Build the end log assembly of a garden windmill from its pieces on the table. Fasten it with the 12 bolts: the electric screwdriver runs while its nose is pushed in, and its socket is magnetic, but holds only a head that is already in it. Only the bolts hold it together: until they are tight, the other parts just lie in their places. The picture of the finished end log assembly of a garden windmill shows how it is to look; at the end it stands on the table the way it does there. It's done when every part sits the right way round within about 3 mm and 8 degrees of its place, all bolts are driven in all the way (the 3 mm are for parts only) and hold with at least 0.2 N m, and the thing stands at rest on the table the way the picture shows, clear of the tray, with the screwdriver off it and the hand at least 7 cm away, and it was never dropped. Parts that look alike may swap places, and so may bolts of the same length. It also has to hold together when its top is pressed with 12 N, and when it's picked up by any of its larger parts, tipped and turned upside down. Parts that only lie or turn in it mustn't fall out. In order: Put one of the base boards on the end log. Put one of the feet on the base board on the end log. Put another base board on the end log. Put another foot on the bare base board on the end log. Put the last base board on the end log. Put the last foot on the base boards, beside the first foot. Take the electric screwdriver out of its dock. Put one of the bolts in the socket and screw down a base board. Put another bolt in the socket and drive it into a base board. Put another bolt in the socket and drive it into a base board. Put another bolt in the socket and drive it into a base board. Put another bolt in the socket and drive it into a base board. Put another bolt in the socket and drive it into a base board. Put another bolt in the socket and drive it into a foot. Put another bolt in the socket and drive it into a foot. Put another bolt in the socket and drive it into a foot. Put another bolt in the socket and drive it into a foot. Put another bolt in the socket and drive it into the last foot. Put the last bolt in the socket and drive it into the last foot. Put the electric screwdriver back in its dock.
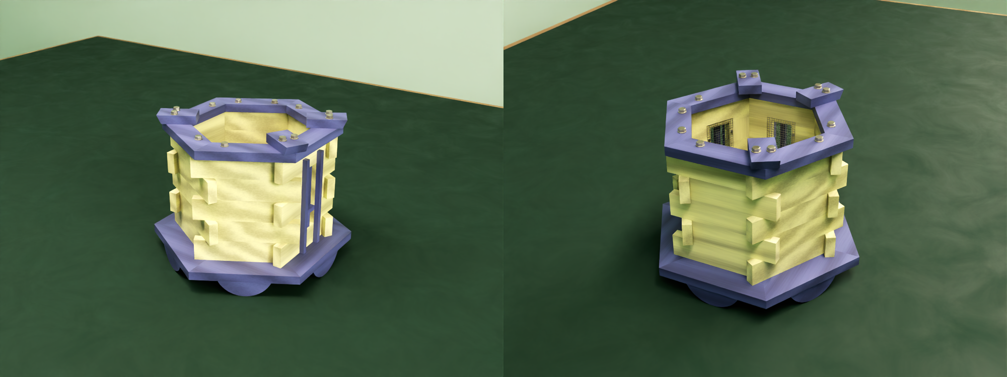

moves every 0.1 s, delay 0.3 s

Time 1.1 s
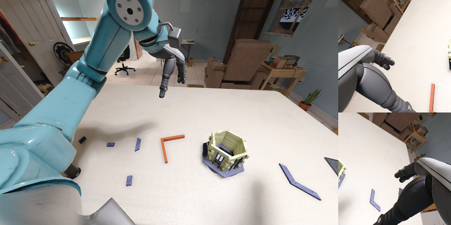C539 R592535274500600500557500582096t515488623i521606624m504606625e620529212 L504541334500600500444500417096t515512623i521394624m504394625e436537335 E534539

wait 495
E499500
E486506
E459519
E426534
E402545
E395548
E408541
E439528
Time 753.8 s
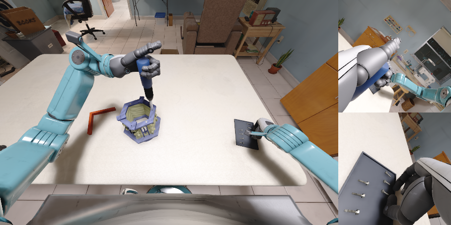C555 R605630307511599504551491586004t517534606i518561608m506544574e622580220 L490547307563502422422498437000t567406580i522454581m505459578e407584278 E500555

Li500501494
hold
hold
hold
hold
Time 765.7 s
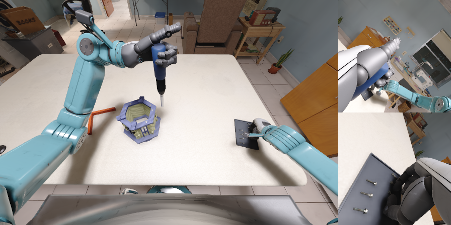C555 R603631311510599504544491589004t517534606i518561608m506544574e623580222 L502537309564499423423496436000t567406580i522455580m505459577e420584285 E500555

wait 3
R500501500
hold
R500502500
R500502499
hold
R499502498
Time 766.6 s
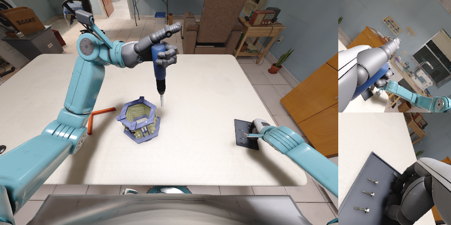C555 R603632311510599504545491589003t517534606i518561608m506544574e623581222 L502537309564499423423496436000t567406580i522455580m505459577e420584285 E500555

R499501498t500500501i500498500
R499501498i500499500
Rt500501500i500497499m500500499
R500501498501499502500t501504499i501495498m500500497
R499501497502499504500t501504498
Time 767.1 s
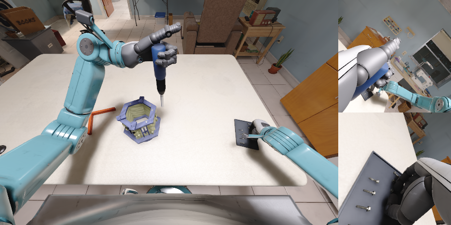C555 R603632310510599504545491589001t518535605i518560608m506544574e623581222 L502537309564499423423496436000t567406580i522455580m505459577e420584285 E500555

R499501497502499505500t501504499i501496498m500500497
R499501498503499507500t500503499i500497499m500500497
R500501498502500509500m500500497
R500502498500500510500m500500497
R500503498499500509500t500501500i500499500m500500497
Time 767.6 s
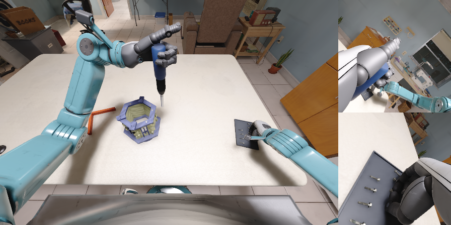C555 R602633309503600508544492590000t518540604i519554605m506544570e624578218 L502537309564499423423496436000t567406580i522455580m505459577e420584285 E500555

R499503498499500509500t500500501
R499503498499500507500m501500500
R499502498t500499500i500501500m500500502
hold
Rt500498500i500502500
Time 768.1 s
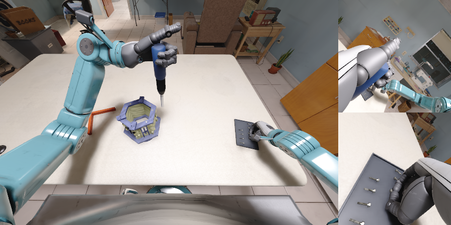C555 R602633309487599507544499590000t518540604i519554606m506544566e626575216 L502537309564499423423496436000t567406580i522455580m505459577e420584285 E500555

hold
hold
hold
Rt500498500
Ri499501501
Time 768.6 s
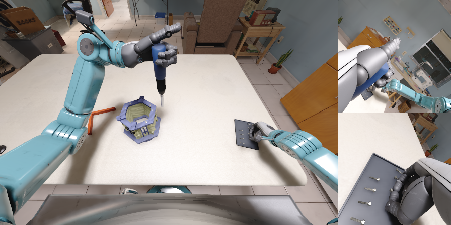C555 R602633308486599507544500590000t518539604i519556605m506544568e626575216 L502537309564499423423496436000t567406580i522455580m505459577e420584285 E500555

R500501500t499497503i499502503m500500506
Rt499499502i499502502
Rt500502501i500500501m500500503
Rt500505499i500497499m500500497
Rm500500497
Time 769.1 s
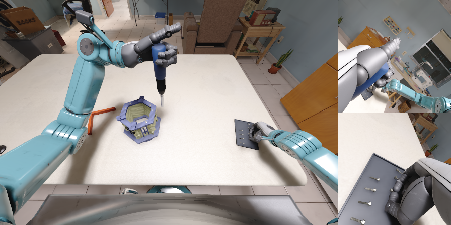C555 R601633308486599507544500590000t518538605i519556606m506543573e626575216 L502537309564499423423496436000t567406580i522455580m505459577e420584285 E500555

R500501499m500500497
R500501499t500500501i500500501m500500497
Rt500499501m500500497
Rm500500497
Rm500501499
